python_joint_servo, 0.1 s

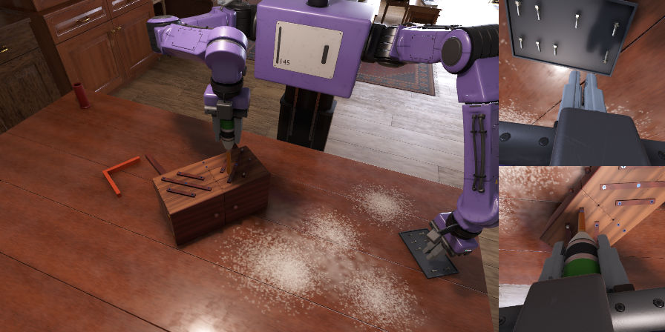R joints 95 26 101 87 -40 -129 92, 525 -78 316, 0 0 -100, 26 -97 0, 37. L joints 121 25 -20 84 26 -45 92, 468 484 62, -3 -9 -100, 84 54 -8, 7. Torso joints 767. Base. Camera 1066 182 785, -68 -25 -69, -38 93 3
right.servo_j([1.651, 0.459, 1.756, 1.511, -0.702, -2.250, 1.611])
right.gripper.move(0.037)
left.servo_j([2.109, 0.431, -0.342, 1.473, 0.445, -0.783, 1.610])
left.gripper.move(0.007)
torso.move(0.767)
base.move(0.000, 0.000, 0.000)

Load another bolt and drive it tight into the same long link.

right.servo_j([1.653, 0.460, 1.755, 1.510, -0.702, -2.251, 1.610])
right.gripper.move(0.027)
left.servo_j([2.031, 0.415, -0.372, 1.417, 0.436, -0.693, 1.623])
left.gripper.move(0.008)
